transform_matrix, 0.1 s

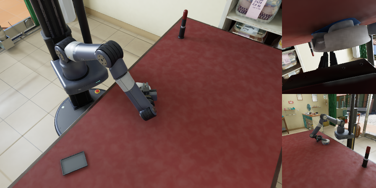R 396 295 65, -84 50 -20, -50 -86 -6, 8. Base. Camera 1037 -154 966, -52 34 -78, 54 84 0
matrix: 0.207 -0.498 -0.842 0.396 -0.050 -0.865 0.500 0.295 -0.977 -0.061 -0.204 0.065; gripper: 0.008
base: 0.000 0.000 0.000

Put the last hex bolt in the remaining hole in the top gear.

matrix: 0.207 -0.498 -0.842 0.396 -0.050 -0.865 0.500 0.294 -0.977 -0.061 -0.204 0.062; gripper: 0.000
